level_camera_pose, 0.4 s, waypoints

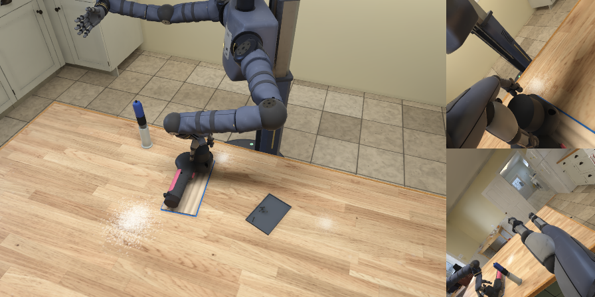R -534 676 1483, 64 7 -77, -77 -3 -64, 48, tips 69 88 87, 34 146 94, 5 156 99, -23 148 93, -49 124 82. L -79 919 922, -2 100 2, -64 0 -77, 85, tips 15 3 125, 24 -97 126, 7 -97 125, -10 -40 66, -21 -39 60. Base. Camera 1016, 0 70 71, 100 0 0
R367669621564507423423497436048t500500500i500500500m500500500r500500500l500500500 L480730480498600502436500423085t500500500i500500500m500500500r500500500l500500500 B500500500

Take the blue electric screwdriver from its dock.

R367669621564507424424497435047t499500500m500502499r500499501 L480723481498600502436500423085t501500500m500501500
